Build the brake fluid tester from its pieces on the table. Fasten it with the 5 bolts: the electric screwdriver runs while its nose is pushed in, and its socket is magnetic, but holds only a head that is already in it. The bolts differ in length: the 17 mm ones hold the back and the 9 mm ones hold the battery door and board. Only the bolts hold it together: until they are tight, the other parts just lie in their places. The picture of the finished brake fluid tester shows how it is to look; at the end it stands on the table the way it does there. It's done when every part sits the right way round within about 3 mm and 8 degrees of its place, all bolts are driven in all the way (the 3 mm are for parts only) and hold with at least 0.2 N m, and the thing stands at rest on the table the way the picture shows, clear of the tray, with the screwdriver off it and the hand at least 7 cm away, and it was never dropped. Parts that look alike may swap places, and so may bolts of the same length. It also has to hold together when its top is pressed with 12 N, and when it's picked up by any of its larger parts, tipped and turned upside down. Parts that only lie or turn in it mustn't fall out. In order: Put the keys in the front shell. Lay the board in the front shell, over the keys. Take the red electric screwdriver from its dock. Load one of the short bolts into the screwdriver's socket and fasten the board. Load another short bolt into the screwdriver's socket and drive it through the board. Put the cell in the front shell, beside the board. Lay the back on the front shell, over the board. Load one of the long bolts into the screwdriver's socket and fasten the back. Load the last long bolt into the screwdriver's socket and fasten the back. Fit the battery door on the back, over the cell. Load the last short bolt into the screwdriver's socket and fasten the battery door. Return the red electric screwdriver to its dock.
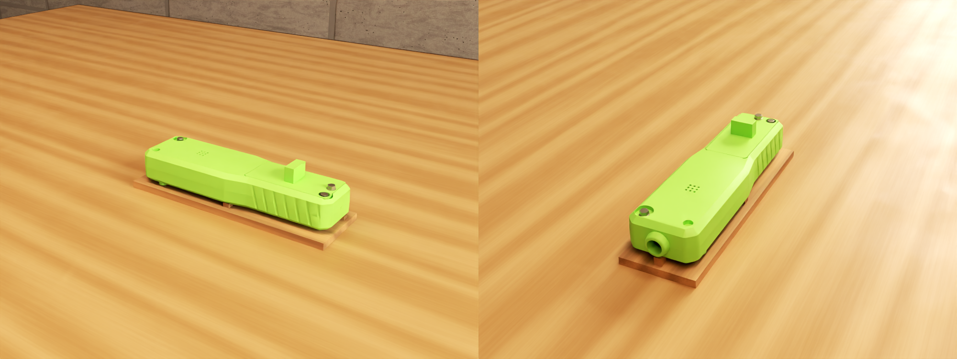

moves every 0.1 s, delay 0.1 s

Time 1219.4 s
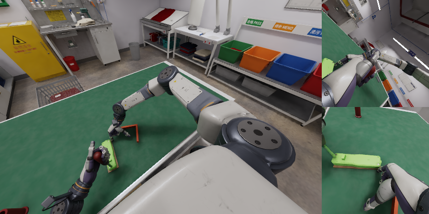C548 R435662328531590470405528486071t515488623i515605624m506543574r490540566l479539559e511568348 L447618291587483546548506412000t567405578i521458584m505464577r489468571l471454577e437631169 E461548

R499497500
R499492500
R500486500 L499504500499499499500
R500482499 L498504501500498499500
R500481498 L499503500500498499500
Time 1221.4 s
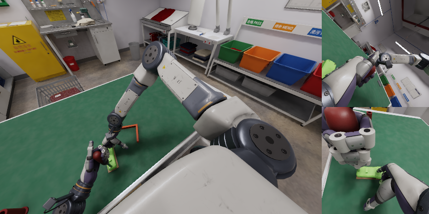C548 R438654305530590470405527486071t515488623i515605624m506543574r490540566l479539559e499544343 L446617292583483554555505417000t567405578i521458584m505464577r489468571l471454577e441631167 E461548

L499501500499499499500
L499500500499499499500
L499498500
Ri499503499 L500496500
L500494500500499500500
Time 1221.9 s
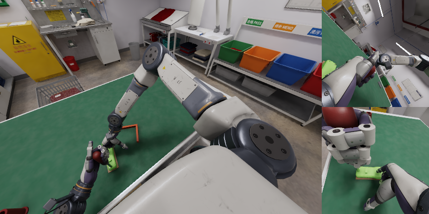C548 R437654305529591470404526486071t515488623i516604624m506543574r490540566l479539559e499545343 L446616293582482555556505418000t566404578i521458584m505465577r489468571l471454577e442631167 E461548

L500494500
Ri499504498 L500498500
L500499501499500500500
hold
Ri499504499
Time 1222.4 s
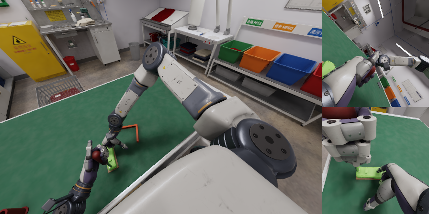C548 R437654305529591470404526486071t515488623i515604624m506543574r490540566l479539559e499545343 L446615293581482555557505418000t566404578i521458584m505465577r489468571l471454577e441631167 E461548

hold
hold
L499499500
L499496500
Ri499503498 L500488500
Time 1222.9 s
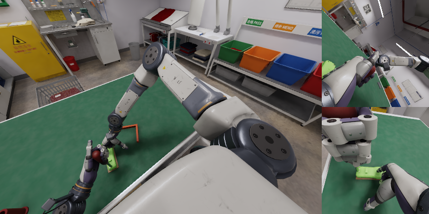C548 R437654305529591470404526486071t515488623i515606624m506543574r490540566l479539559e499545343 L446614293581482555557505418000t566404578i521458584m505465577r489468571l471454577e441631167 E461548

L500479500e481495497
R500498500 L499472500
R501491501 L499467499
R500481501i500500501 L499468499e464488498
R501475499i501498502 L500474499
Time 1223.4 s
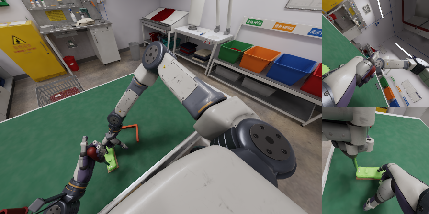C548 R438652305530590470405527486073t515488623i514608622m506543574r490540566l479539559e500541343 L447601292581482555557505418000t566404578i521458584m505465577r489468571l471454577e428627165 E461548

R501475499 L501483499e478491500
R501482499 Le490495500
R500489500 Le497498500
R500496500 Le499499500
Le498499500
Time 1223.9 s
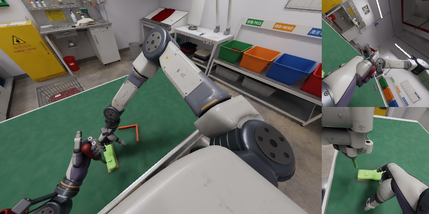C548 R438642305530590470405528486072t515488623i515606623m506543574r490540566l479539559e501534342 L447596292581482555557505418000t566404578i521458584m505465577r489468571l471454577e422625165 E461548

hold
hold
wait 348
E507500
E526499
E556497
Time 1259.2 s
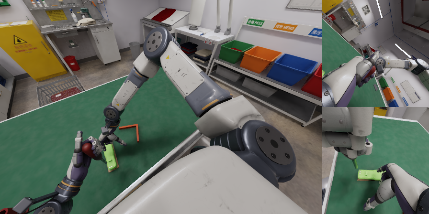C548 R440642307530590469405528489072t515488623i515606623m506543574r490540566l479539559e504534342 L448596294583482553555505416000t566404578i521458584m505465577r489468571l471454577e420625168 E463548

E590495
E619493
E642491
E655490
E657490
